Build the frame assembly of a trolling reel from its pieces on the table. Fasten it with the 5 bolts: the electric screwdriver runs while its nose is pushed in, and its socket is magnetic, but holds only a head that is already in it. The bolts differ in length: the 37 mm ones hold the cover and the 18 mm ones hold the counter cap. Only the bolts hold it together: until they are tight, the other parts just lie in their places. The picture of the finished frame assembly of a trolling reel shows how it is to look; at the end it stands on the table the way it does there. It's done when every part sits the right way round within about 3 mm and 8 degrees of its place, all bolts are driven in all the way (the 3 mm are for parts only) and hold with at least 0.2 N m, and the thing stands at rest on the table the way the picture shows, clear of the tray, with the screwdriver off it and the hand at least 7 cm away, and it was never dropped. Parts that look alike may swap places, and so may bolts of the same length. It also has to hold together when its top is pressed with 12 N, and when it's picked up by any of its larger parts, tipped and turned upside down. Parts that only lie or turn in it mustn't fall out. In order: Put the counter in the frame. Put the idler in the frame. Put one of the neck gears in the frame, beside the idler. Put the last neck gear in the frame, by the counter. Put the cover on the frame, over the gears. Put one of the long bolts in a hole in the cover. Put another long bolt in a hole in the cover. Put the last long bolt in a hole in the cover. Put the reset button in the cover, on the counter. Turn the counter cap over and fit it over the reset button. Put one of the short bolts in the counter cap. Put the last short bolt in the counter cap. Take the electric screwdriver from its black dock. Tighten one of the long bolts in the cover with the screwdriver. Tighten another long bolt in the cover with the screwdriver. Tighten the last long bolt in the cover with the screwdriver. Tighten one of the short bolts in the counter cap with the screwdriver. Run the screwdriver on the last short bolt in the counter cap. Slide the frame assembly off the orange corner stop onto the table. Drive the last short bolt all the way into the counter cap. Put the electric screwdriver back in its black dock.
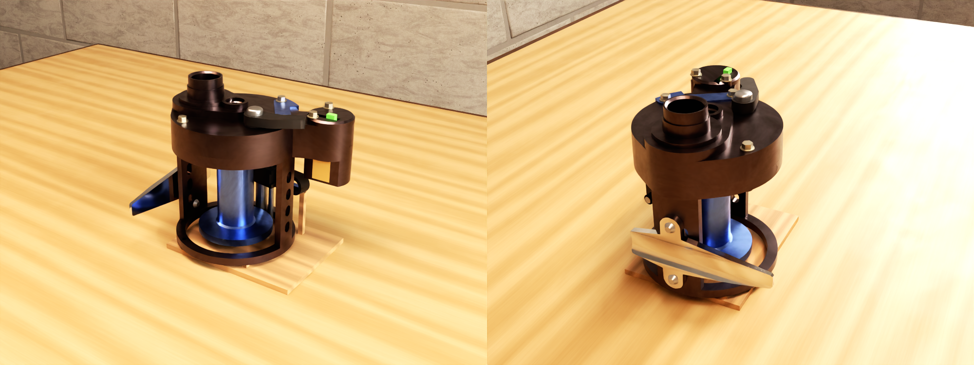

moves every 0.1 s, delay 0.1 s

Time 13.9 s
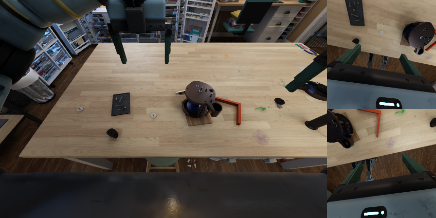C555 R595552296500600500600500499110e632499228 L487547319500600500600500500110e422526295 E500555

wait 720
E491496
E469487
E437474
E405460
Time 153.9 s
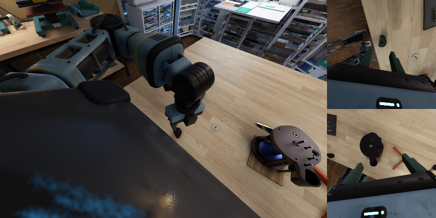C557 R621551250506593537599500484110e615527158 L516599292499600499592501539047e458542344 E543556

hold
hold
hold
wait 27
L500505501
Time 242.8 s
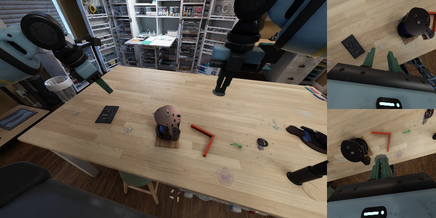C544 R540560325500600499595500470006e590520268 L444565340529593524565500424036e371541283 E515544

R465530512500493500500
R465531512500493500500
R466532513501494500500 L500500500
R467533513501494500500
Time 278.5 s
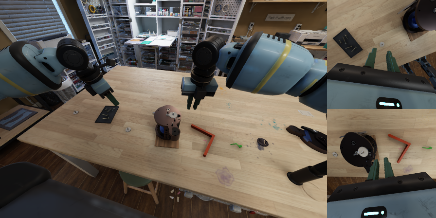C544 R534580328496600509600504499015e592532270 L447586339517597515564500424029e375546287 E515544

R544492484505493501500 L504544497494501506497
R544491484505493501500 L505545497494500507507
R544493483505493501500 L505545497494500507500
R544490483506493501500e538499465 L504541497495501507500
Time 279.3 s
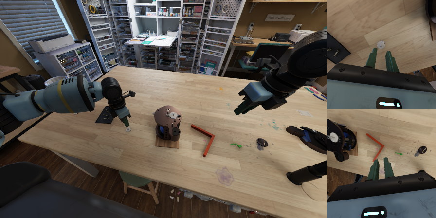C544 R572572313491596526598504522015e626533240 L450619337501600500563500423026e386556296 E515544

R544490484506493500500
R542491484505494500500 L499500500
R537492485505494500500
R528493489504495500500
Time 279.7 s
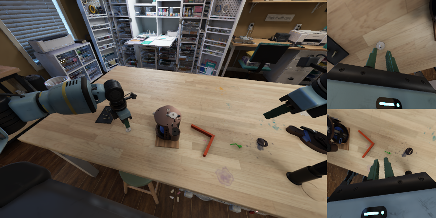C544 R590568306487594533595502532015e635536223 L450619337500600500563500422026e386556296 E515544

R519495493503497499500
R510497497
R503499499500500500500 L500500500
hold
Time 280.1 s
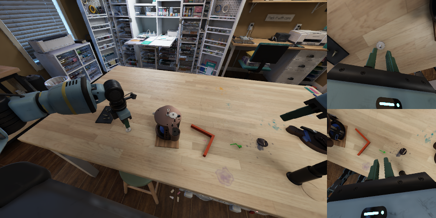C544 R596567304487593535594500534015e636537218 L450619337500600500563500422026e386556296 E515544

hold
hold
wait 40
L500502500
L499510501
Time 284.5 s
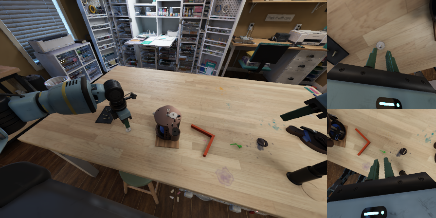C544 R596567304487593535594500534015e636537218 L450620337500600500563500422026e386556296 E515544

L499517502500501501500
L499518501
L500515501500500500500
L500513500
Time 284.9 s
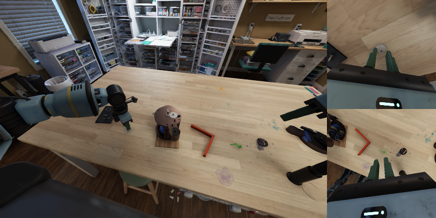C544 R596567304487593535594500534015e636537218 L449627337499600500563500422026e387559296 E515544

L500511500
hold
hold
L500500500
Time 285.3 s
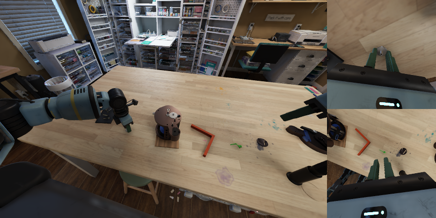C544 R596567304487593535594500534015e636537218 L449630338499600500563500422026e387560296 E515544

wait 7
L500500500500500500474
hold
hold
hold
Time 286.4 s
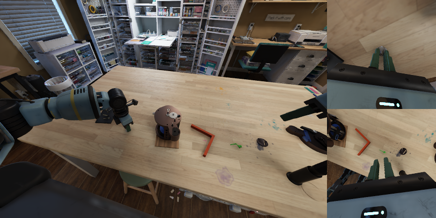C544 R596567304487593535594500534015e636537218 L449630338499600500563500422007e387560296 E515544

hold
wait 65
L500499500
L500491500
L501481500
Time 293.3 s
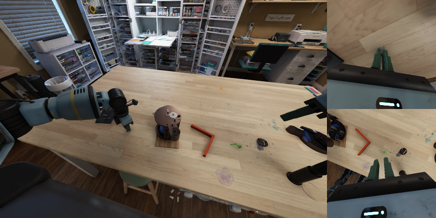C544 R596567304487593535594500534015e636537218 L449629337499600500563500422007e387560296 E515544

R500500500 L506473499500502500500
L513468498500503500500e505486506
L522464497500505500500
L528463495500507500500
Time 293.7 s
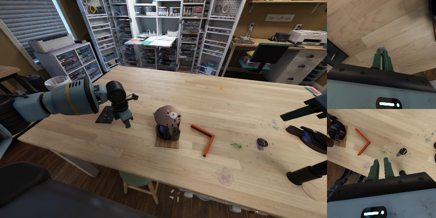C544 R596567304487593535594500534015e636537219 L454617337500600501560501420007e389554298 E515544

L531465494499507500500
L532466494499507500500
L534468495500508500500
L537472495500509500500e529485514
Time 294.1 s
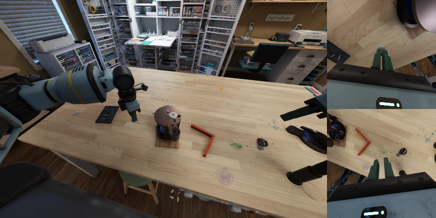C544 R596567304487593535594500534015e636537219 L467601334500600500551500414007e399550304 E515544

L538475494500510500500
L539476493500510500500
L541479493500510499500
L543482493500510499500
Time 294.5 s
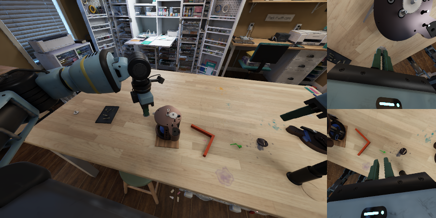C544 R596567304487593535594500534015e636537219 L484590331500600500537500407007e414544309 E515544

L544487493500510500500e540490508
Re500497499 L545493493500511500500
L542502493500511500500
L537509494500509499500
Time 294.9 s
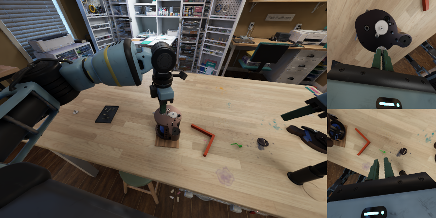C544 R596567304487593535594500534015e636536218 L503585329500600500521500402007e431541312 E515544

L524517496500505499500
L512514498500502499500
L503509499500501500500
L500503500
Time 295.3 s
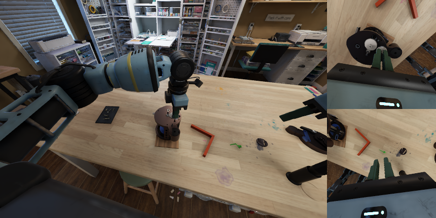C544 R596567304487593535594500534015e636537218 L512592327500600499515499401007e438544312 E515544

hold
hold
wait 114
L499502500
L499503501501500500500
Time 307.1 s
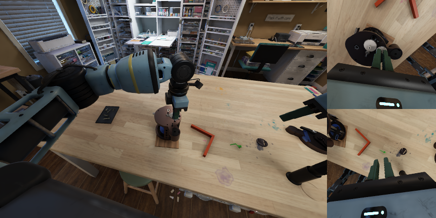C544 R596567304487593535594500534015e636537218 L512592327500600499514499401007e437545312 E515544

L499503501
L500503500
L500504500
L499505500
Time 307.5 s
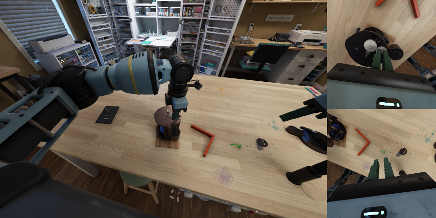C544 R596567304487593535594500534015e636537218 L512594327500600500515500401007e437545312 E515544

L499505499
L500505499
L500506499
L500505499
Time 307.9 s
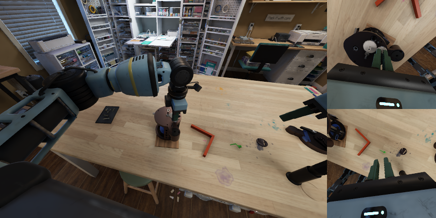C544 R596567304487593535594500534015e636537218 L512596327500600500515500401007e437547312 E515544

L500504499
L500502499499499500500
L500501499499496500500
L500501499500495500500
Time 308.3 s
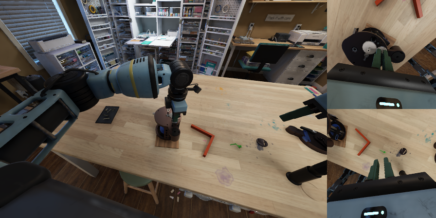C544 R596567304487593535594500534015e636537218 L512597327500600500516500401007e437547312 E515544

L500501499500500500500
L500501499500506500500
L500501499500509500500
L500500499499507500500
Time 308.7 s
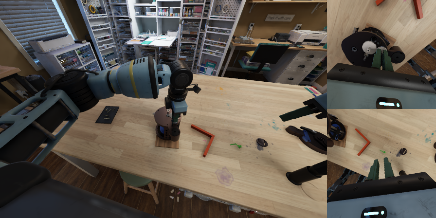C544 R596567304487593535594500534015e636537218 L512597327500600501513501401007e437548312 E515544

L500500499499500500500
L500500499500494500500
L500500500500491500500
L500500500499493500500
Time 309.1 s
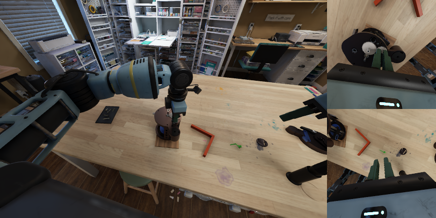C544 R596567304487593535594500534015e636537218 L512598327500600501515501401007e437548312 E515544

L500500499500500500500
L500500499500506500500
L500500499500509500500
L500501499500507500500
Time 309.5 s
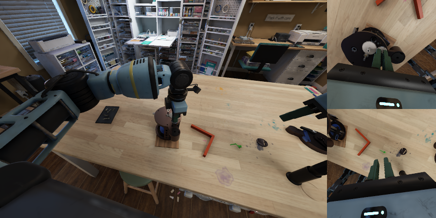C544 R596567304487593535594500534015e636537218 L512598327500600500514500401007e437548312 E515544

L500501499500500500500
L499501500499495500500
L499502500499496500500
hold
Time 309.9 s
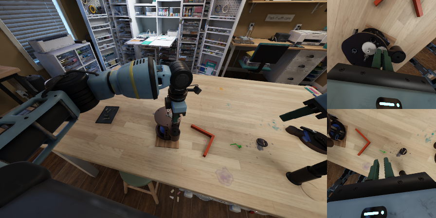C544 R596567304487593535594500534015e636537218 L512598327501600500514500401007e437548312 E515544

hold
L500501500
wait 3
L499501500500500500514
L499501500500500500509
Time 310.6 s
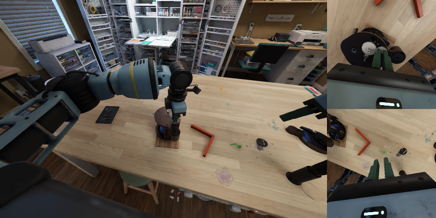C544 R596567304487593535594500534015e636537218 L512598327500600500514500401013e437549312 E515544

hold
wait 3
L500499500
L500494501
L500486501
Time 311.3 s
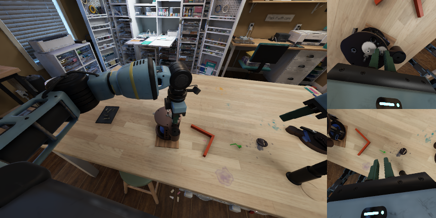C544 R596567304487593535594500534015e636537218 L512598327500600500514500401016e437548312 E515544

L500478500
L500473500e502483500
L501475500
L501481499
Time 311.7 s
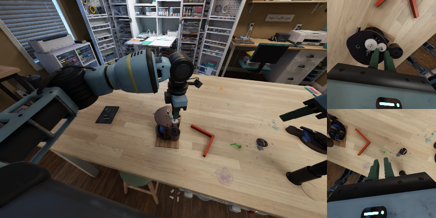C544 R596567304487593535594500534015e636537218 L512588327501600500514500401016e437542312 E515544

L500490499
hold
hold
hold
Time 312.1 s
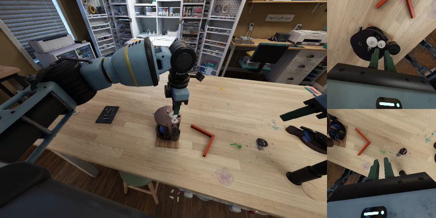C544 R596567304487593535594500534015e636537218 L512584327501600500514500401016e437541312 E515544

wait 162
B500502500
B500507500
B500514500
B500521500
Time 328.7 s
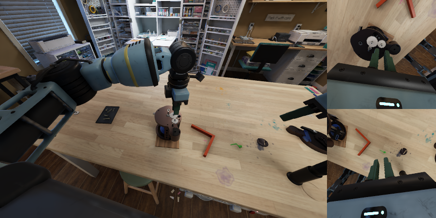C544 R595567304487593535594501534015e635537219 L512584327500600500514500401016e436541312 E515544

B500527500
L499500500 B500530500
B499531500
B499531500
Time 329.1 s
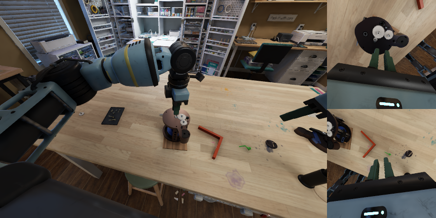C544 R596567304487593535594500534015e635537219 L512584327501600500514500401016e436541312 E515544

B500528499
B500522499
B500516500
B500508500
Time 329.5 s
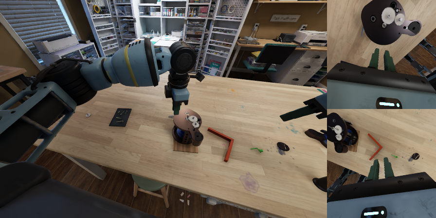C544 R596567304487593535594500534015e636537218 L512584327501600500514500401016e437541312 E515544

hold
hold
hold
hold
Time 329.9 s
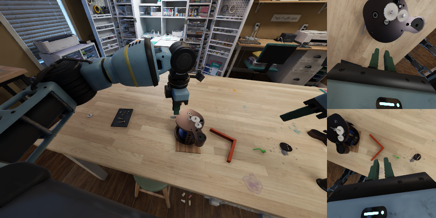C544 R596567304487593535594500534015e636537218 L512584327501600500514500401016e437541312 E515544

hold
hold
hold
hold
hold
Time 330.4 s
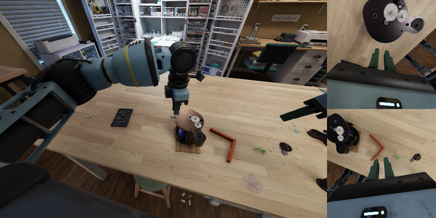C544 R596567304487593535594500534015e636537218 L512584327501600500514500401016e437541312 E515544

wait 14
L492502502500499500500
L482505505500497500503
L470508509500494500500
L461509512500492500500
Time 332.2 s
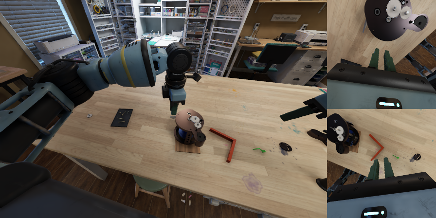C544 R596567304487593535594500534015e636537218 L504586329500600500519500402019e430543312 E515544

L456511513500492500500
L454513513500492500500e459505493
L453512514500491500500
L453511513500491500500
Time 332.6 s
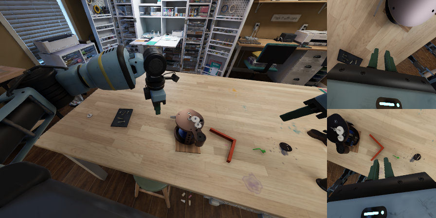C544 R596567304487593535594500534015e636537218 L487591334501600500530500405019e413546309 E515544

L454511512499492500500
L455511511500492500505
L457512511500491500500
L458512511500492500500e472502486
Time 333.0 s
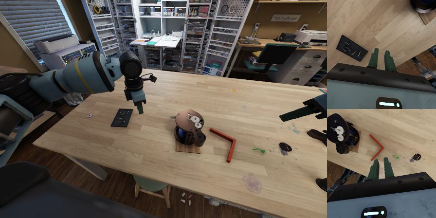C544 R596568304487593535594500534015e636537218 L467596340501600500542500409024e397549303 E515544

L457511512500492501500
L455511513500491501500
L454512514500491500500
L454513513500492500506
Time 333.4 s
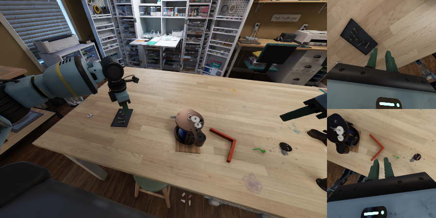C544 R596567304487593535594500534015e636537218 L448601345501600500554500416024e386550297 E515544

L455512513500492500500
L456512513500491500497e484500487
L455512513500491500500
L454512513501492500500
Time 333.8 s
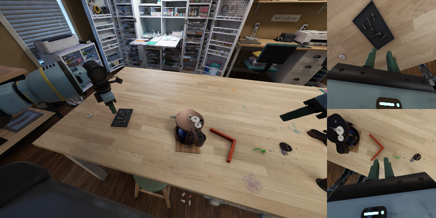C544 R596567304487593535594500534015e636537218 L428606351501600500564499423026e379551291 E515544

L454512512500492500500
L454512513500491500500
L454512513500491501500
L454513512500491501500e496500496
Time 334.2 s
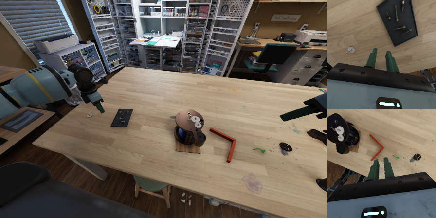C544 R596567304487593535594500534015e636537218 L407612357501600500574499432026e375553287 E515544

L456513512501492500500
L458511512501493500500
L467509509500494500500
L478507506500495501500
